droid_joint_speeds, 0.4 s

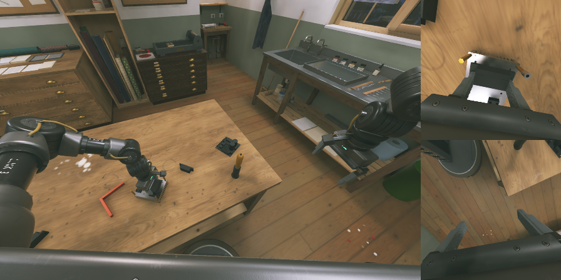R joints 128 60 -127 128 -77 13 -130, 400 -400 371, 0 0 -100, 97 23 0, 110. L joints 79 40 -126 103 -49 -17 -130, 429 314 77, 1 0 -100, -99 16 -1, 63. Torso joints 862. Base. Camera 129 3 795, 66 2 -75, 3 -100 0

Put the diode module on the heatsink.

[0.00, 0.00, 0.00, 0.00, 0.00, 0.00, 0.01, 0.00, -0.04, -0.08, 0.02, -0.01, -0.01, -0.04, 0.07, 0.51, 0.000, 0.000, 0.000, 0.000]
